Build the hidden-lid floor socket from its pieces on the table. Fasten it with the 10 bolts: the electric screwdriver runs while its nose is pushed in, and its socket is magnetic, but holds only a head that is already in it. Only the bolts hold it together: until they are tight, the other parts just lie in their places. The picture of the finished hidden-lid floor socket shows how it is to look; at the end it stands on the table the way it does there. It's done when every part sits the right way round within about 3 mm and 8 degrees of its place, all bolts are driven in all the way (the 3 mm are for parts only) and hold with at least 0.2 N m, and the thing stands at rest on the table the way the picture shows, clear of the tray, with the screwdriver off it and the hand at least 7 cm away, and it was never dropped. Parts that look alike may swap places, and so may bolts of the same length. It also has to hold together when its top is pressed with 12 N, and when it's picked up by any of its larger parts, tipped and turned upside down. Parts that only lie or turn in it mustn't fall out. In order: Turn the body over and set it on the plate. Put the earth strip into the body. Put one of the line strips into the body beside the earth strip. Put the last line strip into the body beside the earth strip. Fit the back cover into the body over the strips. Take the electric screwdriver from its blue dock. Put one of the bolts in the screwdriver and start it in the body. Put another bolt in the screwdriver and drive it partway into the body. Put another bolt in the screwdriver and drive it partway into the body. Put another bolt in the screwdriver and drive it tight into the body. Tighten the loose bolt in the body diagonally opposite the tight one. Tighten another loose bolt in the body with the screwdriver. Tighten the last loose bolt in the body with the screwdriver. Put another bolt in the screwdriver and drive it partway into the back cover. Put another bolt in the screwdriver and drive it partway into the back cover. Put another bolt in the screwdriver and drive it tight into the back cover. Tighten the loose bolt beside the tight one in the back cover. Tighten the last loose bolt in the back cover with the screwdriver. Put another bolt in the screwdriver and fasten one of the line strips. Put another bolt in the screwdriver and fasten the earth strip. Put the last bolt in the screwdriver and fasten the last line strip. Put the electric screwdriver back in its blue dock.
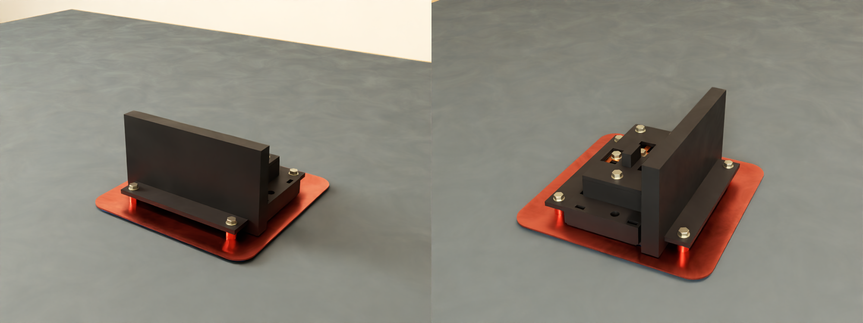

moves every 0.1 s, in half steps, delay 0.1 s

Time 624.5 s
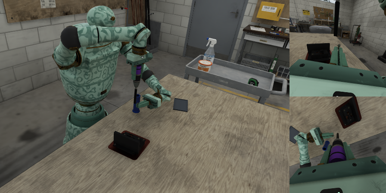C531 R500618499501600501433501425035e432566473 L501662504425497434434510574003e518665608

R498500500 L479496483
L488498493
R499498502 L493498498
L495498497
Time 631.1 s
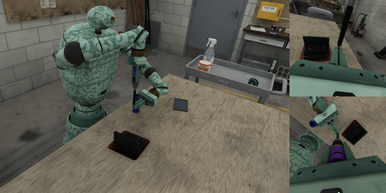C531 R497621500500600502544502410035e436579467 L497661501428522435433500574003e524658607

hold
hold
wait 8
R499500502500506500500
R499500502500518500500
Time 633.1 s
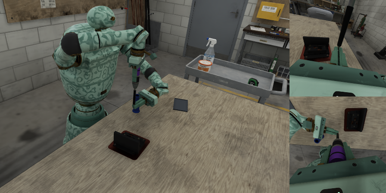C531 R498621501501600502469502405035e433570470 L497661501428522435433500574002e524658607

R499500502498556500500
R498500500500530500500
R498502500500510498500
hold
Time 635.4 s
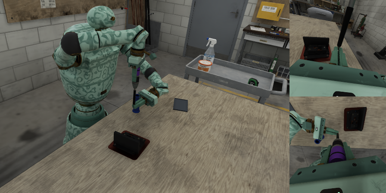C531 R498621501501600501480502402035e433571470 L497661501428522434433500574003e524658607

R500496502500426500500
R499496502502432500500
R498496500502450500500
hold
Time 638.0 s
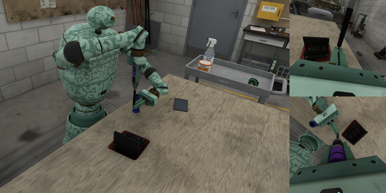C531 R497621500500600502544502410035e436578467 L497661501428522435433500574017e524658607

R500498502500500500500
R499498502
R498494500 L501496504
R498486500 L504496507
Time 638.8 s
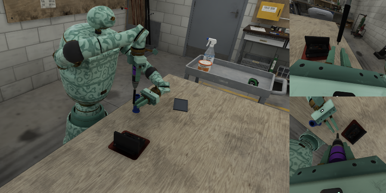C531 R497619498500600503544502410035e435578467 L500660504428522434433500574017e525658609

R497540431e482548470 L536468534
R498552420 L541460537
R498558420 L543456540500502500500
R497558424 L544454542
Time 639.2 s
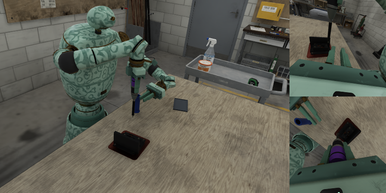C531 R497628485500600502544501410035e432587461 L508654510428522434433500574017e530655615

R497554439 L539454539
R497550455 L531460533
R499538473 L522470523
R500518492 L512484513
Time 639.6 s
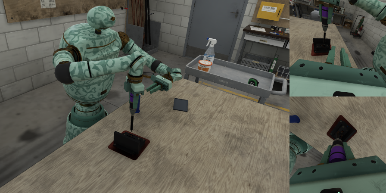C531 R497642470500600502544501410035e428597457 L517644519428522435433500574017e535649621

R500506502 L506492507
R500502502 L503494505
R499502502 L501494504
R499502502 L501496504
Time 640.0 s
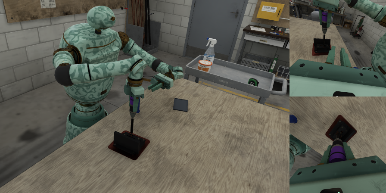C531 R497644469500600501544501410035e428599457 L519642520427522435433500574017e535648622

hold
hold
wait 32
R498498500
R498502500
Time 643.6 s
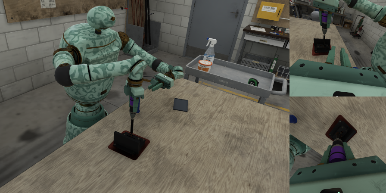C531 R497645469500600502544501410035e428599457 L519642521427522435433500574017e536648622

R499504502
R499504502
R498504500
R498504500
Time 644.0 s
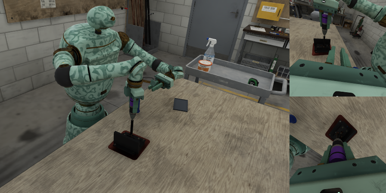C531 R497646470500600501544501410035e428600456 L519642521427522435433500574017e536648622

R498502500
R499500502
hold
hold
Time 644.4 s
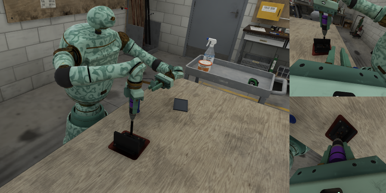C531 R497647470500600502544501410035e428601456 L519642521427522435433500574017e536647622

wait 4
R498500500
R498504500
R498508500
R500510500
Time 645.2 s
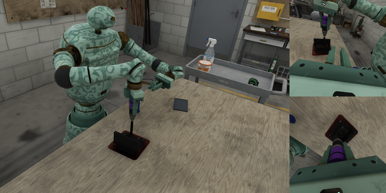C531 R497648470500600502544501410035e428601456 L519642521427522435433500574017e536648622

R500512502
R500512500
R498510500
hold
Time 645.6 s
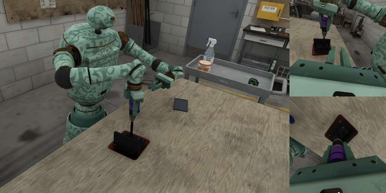C531 R497649470500600501544501410035e428602456 L519642521427522435433500574017e536647622

R499510502502500500500
hold
R498512500
hold
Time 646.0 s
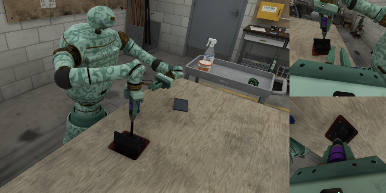C531 R497650470501600501544501410034e428602456 L519642521427522435433500574017e536648622

hold
R498512500
hold
R500512500
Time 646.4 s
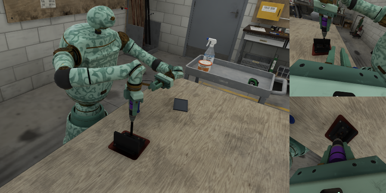C531 R497650470501600501544501410035e428603456 L518642521427522435433500574017e536648622

R500512500
hold
R498512500
hold
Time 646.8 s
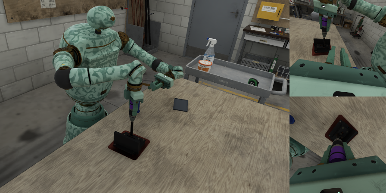C531 R497650470500600501544501410035e428603456 L519642521427522435433500574017e536648622

R500514500
hold
R498512500
hold
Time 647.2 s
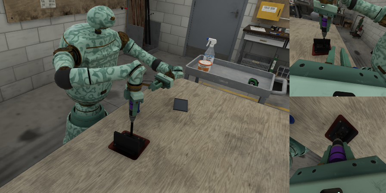C531 R497650470500600501544501410035e428603456 L518642521427522435433500574017e536647622

hold
R500512500
hold
R500512500
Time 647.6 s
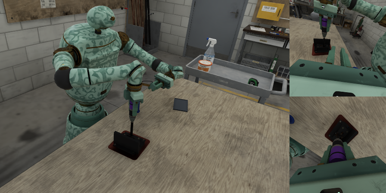C531 R497650470501600501544501410035e428603456 L519642521427522435433500574017e536648622

hold
R498514500
hold
hold
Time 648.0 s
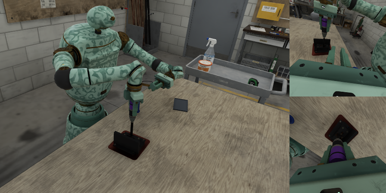C531 R497651470501600501544501410035e428603456 L518642521427522435433500574017e536647622

R500512500
hold
hold
hold
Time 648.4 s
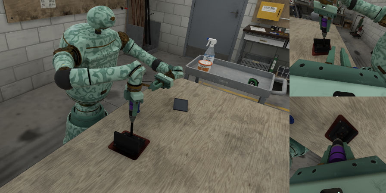C531 R497651470500600501544501410035e428603456 L519642521427522435433500574017e536648622

hold
hold
hold
Re496496499
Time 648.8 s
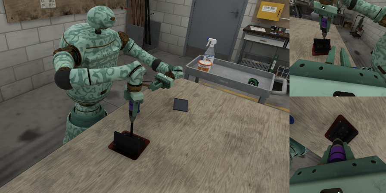C531 R497651470500600501545501410034e428603456 L519642521427522435433500574017e536648622

R498510500
R498512500
hold
R500514500
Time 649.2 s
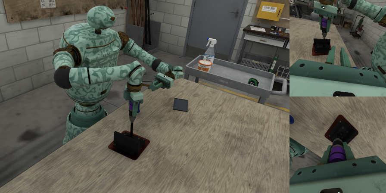C531 R497651470501600501544501410035e428602456 L519642521427522435433500574017e536648622

hold
hold
R498512500
hold
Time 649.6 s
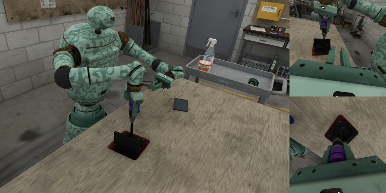C531 R497651470501600501544501410035e428602456 L518642521427522435433500574017e536648622

hold
hold
hold
hold
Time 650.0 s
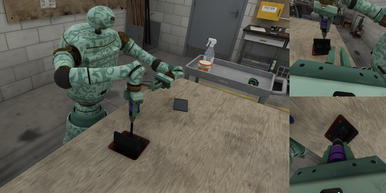C531 R497651470501600501544501410035e428602456 L519642521427522435433500574017e536648622

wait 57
R498508500
R498504500
R499498502
R499486502
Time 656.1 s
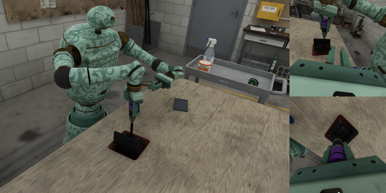C531 R497651470501600501544501410035e427602456 L519642521427522435433500574017e536648622

R499474502
R499452504
R500436506
R501436518
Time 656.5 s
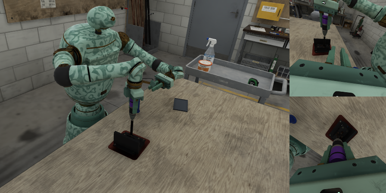C531 R497645470501600502544501410035e428599457 L519642521427522435433500574017e536648622

R503442534 L500500500
R502452557
R500464579500498500500
R502474595
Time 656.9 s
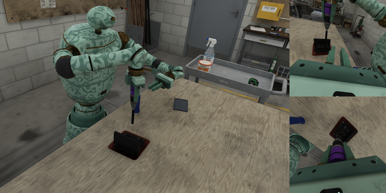C531 R497633477501600502544501410035e430590459 L519642521427522435433500574017e536647622

R506478602
R507478606500498500500
R506478604
R506478604502498500500
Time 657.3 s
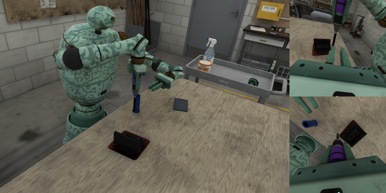C531 R498628498501600501545501411035e436583465 L519642521427522435433500574017e536647622

R506476602502498500500
R505478600
R505478600500498500500
R506484594
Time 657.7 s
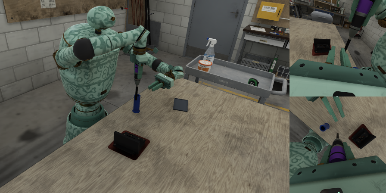C531 R499624517501600501546501411035e445576474 L519642521427522435433500574017e536647622

R504494586502498500500
R502506565
R503516543
R502518522
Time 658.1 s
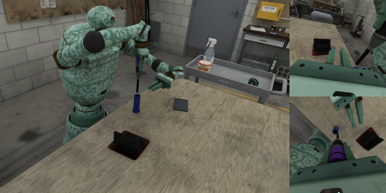C531 R500623538500600501548501412035e453571485 L519642521427522435433500574017e536647622

R500514508
R498508500
R498504500
R500504500
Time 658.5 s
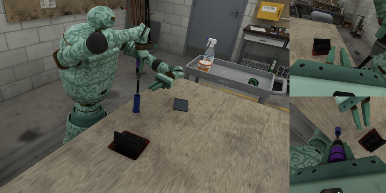C531 R501626541500600502548502412035e455573486 L519642521427522435433500574017e536647622

hold
R498500500
hold
hold
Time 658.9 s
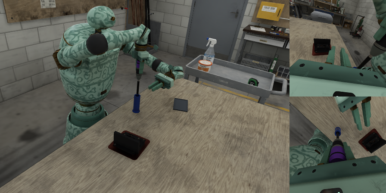C531 R501628541500600502548502412035e455574486 L519642521427522435433500574017e536647622

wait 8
R499498502
R500502502
R500506502
R498512500
R498520500
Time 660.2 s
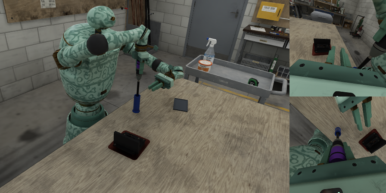C531 R501628541500600502548502412035e455574486 L519642521427522435433500574017e536647622

R500528500
R500536500
R498544499
R498550500e512538489
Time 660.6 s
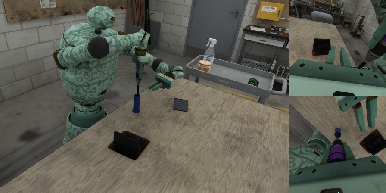C531 R501635541500600502548501412035e457578484 L519642521427522435433500574017e536647622

R496554501 Le500498500
R498554499
R496546501 L497494503500500498500
R497548503e513540495
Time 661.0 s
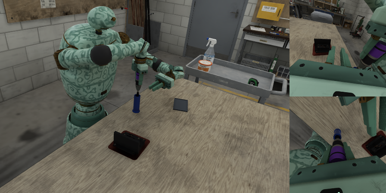C531 R501647541501600502548501412035e459585482 L519641520427522435433500574017e536647622

R502536501
R500526500
R497514503
R496508501
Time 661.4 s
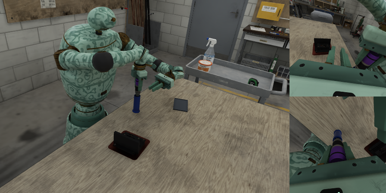C531 R501656541500600502548502412035e461592481 L519642521428522435433500574017e536648622

R500504500
R500502498
L498498500
hold
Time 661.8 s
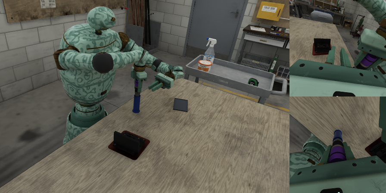C531 R501658541500600502548502412035e461593481 L519642521428523435433500574017e536648622

hold
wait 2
R498500500498500500527
hold
hold
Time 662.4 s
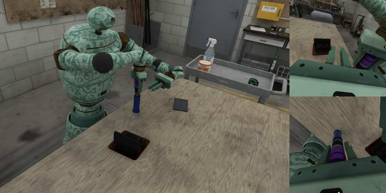C531 R501658541501600502548501412043e461593481 L519642521428523435433500574017e536648622

hold
R498494500
R499486502
R500472502
R500456500
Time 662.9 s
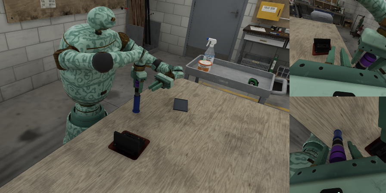C531 R501657541500600502548501412062e461592482 L519642521428523435433500574017e536648622

R500442500
R500430502
R499428504
R499438504
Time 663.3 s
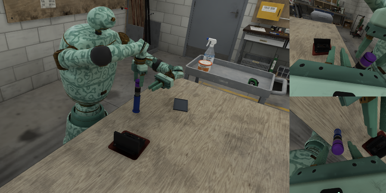C531 R501647541500600502548501412062e459584483 L519642521428522435433500574017e536648622

R500450502
R500466498
R498482499
R498492500
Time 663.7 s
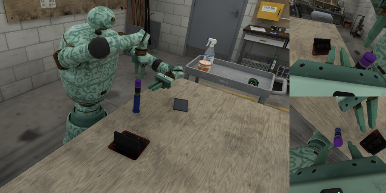C531 R501634541500600502548501412062e457577485 L519642521428522435433500574017e536648622

hold
hold
hold
hold
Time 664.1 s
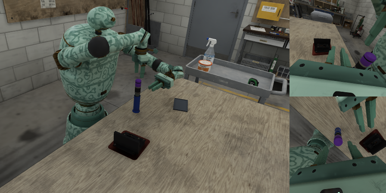C531 R501633541500600502548501412062e457577485 L519642521428522435433500574017e536648622

hold
hold
hold
hold
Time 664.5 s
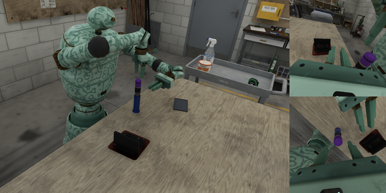C531 R501633541500600501548501412062e457577485 L519642521428523435433500574017e536648622

hold
hold
hold
hold
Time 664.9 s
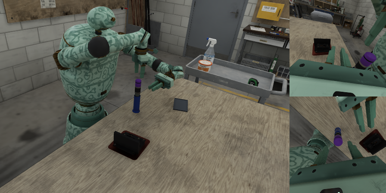C531 R501633541500600501548501412062e457577485 L519642521428523435433500574017e536648622

done
